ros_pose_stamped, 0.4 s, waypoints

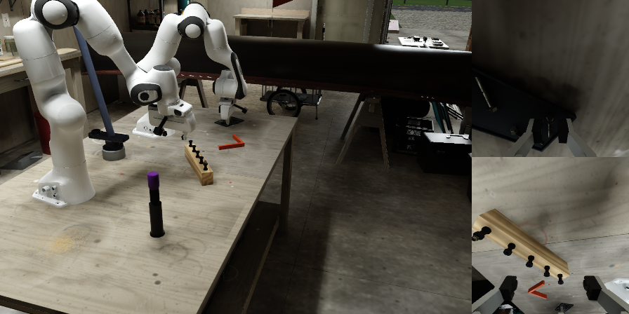R 342 -77 936, 3 17 -98, -99 15 0, 80. L 359 589 788, 0 1 -100, 9 -100 -1, 18. Camera 1007 -1458 1511, -26 88 -40, 96 29 2
right_pose: {position: {x: 0.3417, y: -0.0765, z: 0.9363}, orientation: {x: -0.648, y: 0.757, z: 0.056, w: 0.068}}
right_gripper: {position: 0.0800}
left_pose: {position: {x: 0.3590, y: 0.5888, z: 0.7880}, orientation: {x: -0.999, y: -0.044, z: 0.001, w: 0.003}}
left_gripper: {position: 0.0176}

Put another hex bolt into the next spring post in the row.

right_pose: {position: {x: 0.3418, y: -0.0764, z: 0.9364}, orientation: {x: -0.648, y: 0.757, z: 0.056, w: 0.068}}
left_pose: {position: {x: 0.3602, y: 0.5895, z: 0.7794}, orientation: {x: -0.999, y: -0.044, z: 0.000, w: 0.003}}
